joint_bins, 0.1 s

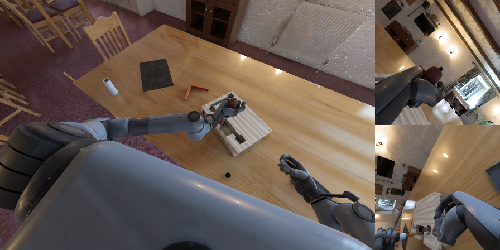R joints -49 53 11 124 131 -29 27, 360 -286 121, 35 94 1, 77 -29 -56, 0, tips 18 39 107, 24 50 109, 6 43 72, -13 41 64. L joints 18 40 -55 123 131 28 -7, 473 -90 217, 24 -97 4, -97 -24 -5, 0, tips 38 -59 105, 24 -37 70, 6 -36 69, -12 -33 63. Torso joints 672. Base. Head 21 62. Camera 110 23 648, 44 17 -88, 36 -93 0

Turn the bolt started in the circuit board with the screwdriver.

128 128 128 128 128 128 128 0 128 128 128 128 128 128 128 128 128 128 128 128 119 117 131 127 123 139 118 0 128 128 128 128 128 128 128 128 128 128 128 128 128 128 128 128 128 128
